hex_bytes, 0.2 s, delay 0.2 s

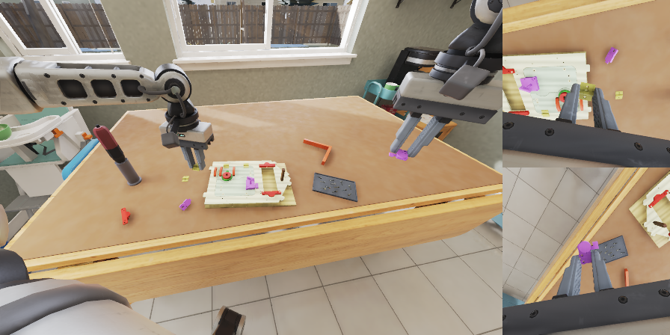R 297 187 266, 0 100 0, -87 0 50, 17. L -152 306 355, 0 100 1, -97 0 24, 21. Base. Head 20 42. Camera 468, 0 67 74, 100 0 0

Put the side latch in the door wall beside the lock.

8107C480180580481DFFF7E47CE8018047FD81DFFF800800966800800
